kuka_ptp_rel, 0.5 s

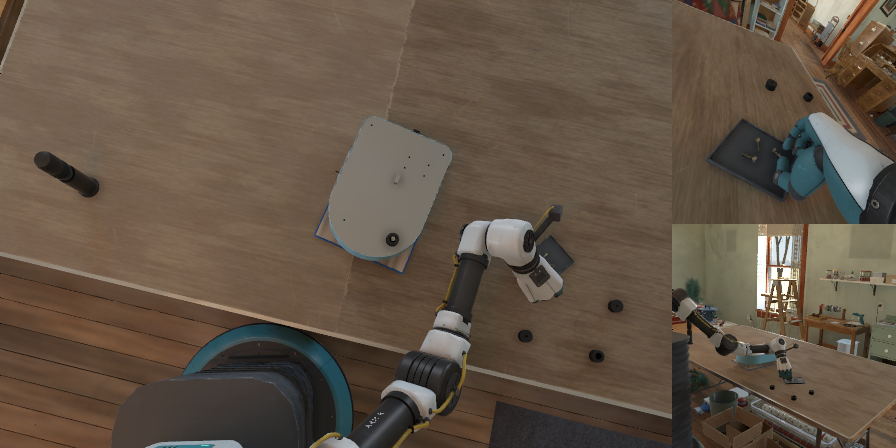R joints 26 39 53 -3 -94 122, 349 -678 10, 7 -16 -98, -77 -64 5, 4, tips 17 33 106, 18 60 107, 6 44 74, -10 40 66, -21 39 59. Torso joints 319. Base. Camera 237 -231 1259, 19 -1 -98, -3 -100 0

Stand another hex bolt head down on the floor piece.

PTP_REL {A1 1.19, A2 -0.73, A3 -3.03, A4 -1.03, A5 2.10, A6 0.03}
GRIP(3.3)
